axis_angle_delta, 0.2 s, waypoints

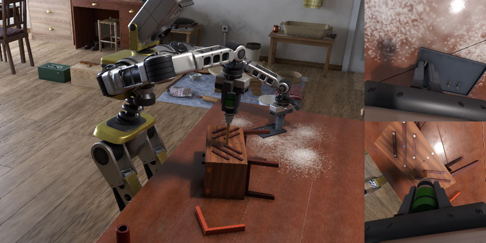R 438 -46 301, -1 0 -100, 100 0 -1, 37. L 465 513 16, 0 0 -100, -46 -89 0, 8. Base. Camera 987 -1352 885, -45 79 -41, 86 50 2

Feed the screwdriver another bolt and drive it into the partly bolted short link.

right position: 0.0 0.1 -0.3; rotation: 0.82 -0.57 -0.05 0.3; gripper: 0.0
left position: 0.0 0.0 0.0; gripper: 0.0
